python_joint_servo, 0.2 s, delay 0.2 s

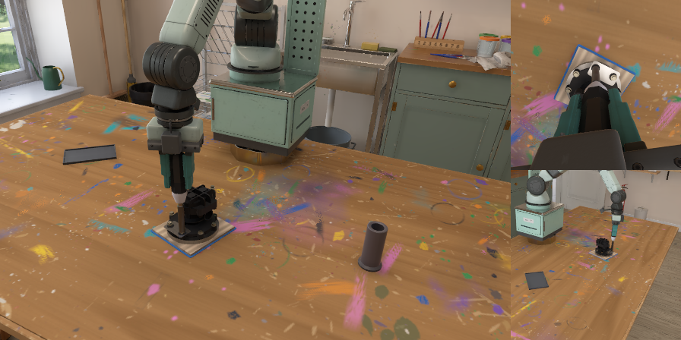R joints -21 45 -17 99 19 38 -30, 499 46 156, 1 0 -100, 39 -92 0, 30. Camera 1057 463 545, -80 -37 -47, -43 90 3
arm.servo_j([-0.359, 0.790, -0.291, 1.736, 0.336, 0.660, -0.521])
arm.gripper.move(0.030)

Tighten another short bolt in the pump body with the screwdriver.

arm.servo_j([-0.355, 0.797, -0.285, 1.741, 0.342, 0.643, -0.526])
arm.gripper.move(0.000)
